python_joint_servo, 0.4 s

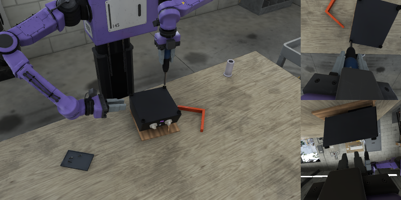R joints 66 76 79 106 11 -54 73, 438 -180 151, 15 96 -22, -99 16 0, 20. L joints 114 33 77 117 -42 -98 102, 390 57 272, 0 0 -100, -15 -99 0, 34. Torso joints 766. Base. Camera 1193 -460 919, -64 35 -68, 48 88 1
right.servo_j([1.150, 1.320, 1.380, 1.842, 0.185, -0.939, 1.277])
right.gripper.move(0.020)
left.servo_j([1.991, 0.576, 1.343, 2.049, -0.732, -1.710, 1.774])
left.gripper.move(0.034)
torso.move(0.766)
base.move(0.000, 0.000, 0.000)

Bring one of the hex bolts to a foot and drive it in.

left.servo_j([1.980, 0.576, 1.334, 2.053, -0.753, -1.695, 1.771])
left.gripper.move(0.000)
